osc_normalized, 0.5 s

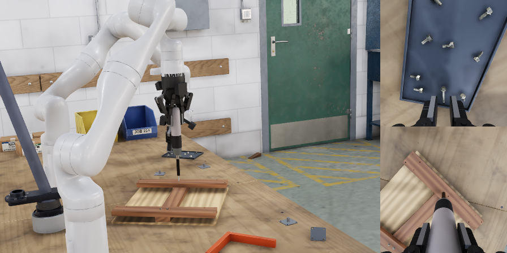R 428 120 249, 0 1 -100, 97 26 0, 32. L 542 578 42, -15 9 -99, -52 -86 0, 15. Camera -75 -1509 584, 31 93 -21, 94 -33 -5

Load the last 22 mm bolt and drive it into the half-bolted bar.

[0.000, 0.001, -0.056, 0.000, 0.000, 0.000, 0.48, -0.013, 0.005, -0.059, 0.000, 0.000, 0.000, 0.73]
